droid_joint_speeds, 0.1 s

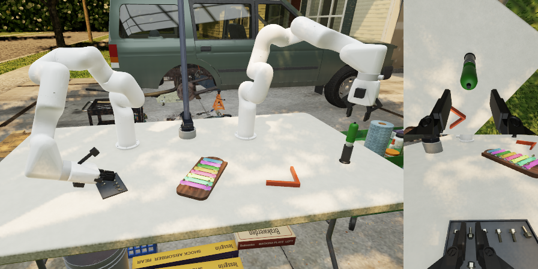R joints -33 37 2 115 31 86 -163, 392 -376 788, -34 82 -45, 92 39 0, 14. L joints -99 15 59 105 -14 68 85, 424 694 999, 0 0 -100, 87 50 0, 60. Camera 1308 -144 1360, -90 16 -41, 17 99 0

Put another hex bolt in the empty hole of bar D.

[0.00, -0.01, 0.00, 0.00, 0.00, 0.01, 0.00, 0.85, 0.00, 0.00, 0.00, 0.00, 0.00, 0.00, 0.00, 0.33]
